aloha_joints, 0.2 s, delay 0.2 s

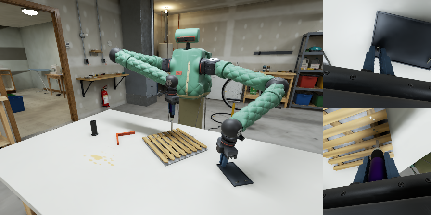R joints 102 17 -110 111 -85 70 -55, 628 114 182, -1 1 -100, -56 -83 0, 30. L joints 72 60 -89 87 -92 78 154, 795 486 25, -10 -8 -99, 79 61 -13, 11. Torso joints 671. Base. Camera 1536 539 539, -83 -46 -31, -48 88 0
[1.264, 1.042, -1.546, 1.510, -1.601, 1.362, 2.687, 0.10, 1.777, 0.295, -1.916, 1.931, -1.478, 1.223, -0.959, 0.27, 0.671, 0.000, 0.000, 0.000]

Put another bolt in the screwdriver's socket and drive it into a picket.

[1.257, 1.039, -1.547, 1.506, -1.604, 1.354, 2.685, 0.10, 1.773, 0.295, -1.918, 1.930, -1.482, 1.220, -0.959, 0.18, 0.671, 0.000, 0.000, 0.000]
